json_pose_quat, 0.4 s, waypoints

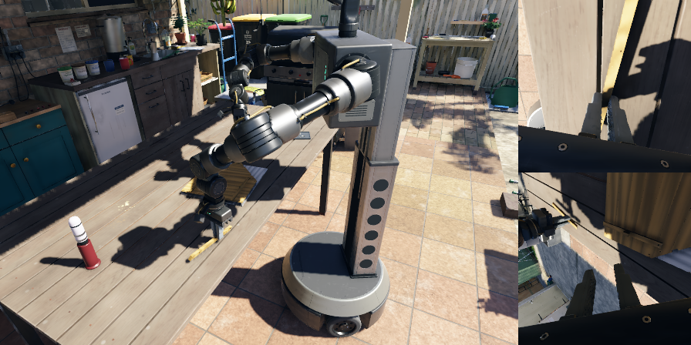R 451 -30 204, 0 70 -71, 0 -71 -70, 26. L 529 348 28, 1 0 -100, 76 -65 0, 9. Base. Camera 375 1177 767, 0 -86 -51, -100 2 -4
{"right": {"position": [0.451, -0.030, 0.204], "rotation": [0.381, -0.925, -0.001, 0.000], "gripper": 0.026}, "left": {"position": [0.529, 0.348, 0.028], "rotation": [0.001, 0.908, 0.420, 0.005], "gripper": 0.009}, "base": [0.000, 0.000, 0.000]}

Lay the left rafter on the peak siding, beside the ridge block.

{"left": {"position": [0.517, 0.307, 0.083], "rotation": [0.044, 0.928, 0.370, 0.021], "gripper": 0.000}}
